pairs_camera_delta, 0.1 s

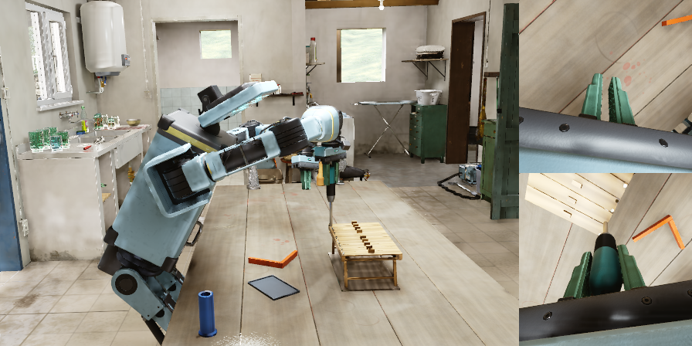R 246 27 1706, 3 98 19, -76 15 -63, 31. L 188 55 1984, 3 99 -14, -78 -7 -62, 10. Base. Camera 1416, -3 -98 -20

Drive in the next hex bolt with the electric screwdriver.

R: position x=+0 y=+4 z=+0 rotation rx=-0.2 ry=+0.0 rz=+0.1 grip=-31 | L: position x=+0 y=+0 z=+0 rotation rx=+0.0 ry=-0.1 rz=+0.0
